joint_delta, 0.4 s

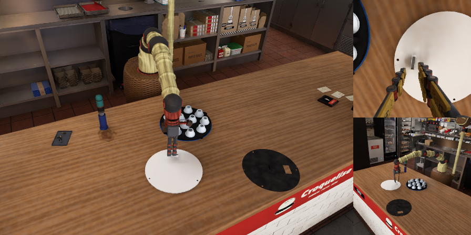R joints 15 58 13 37 0 72 94, 829 -214 54, 0 0 -100, 95 -32 0, 30. Torso joints 94. Base. Camera 1680 -651 988, -70 38 -61, 45 89 3

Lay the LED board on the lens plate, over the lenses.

R490516497490501498600500
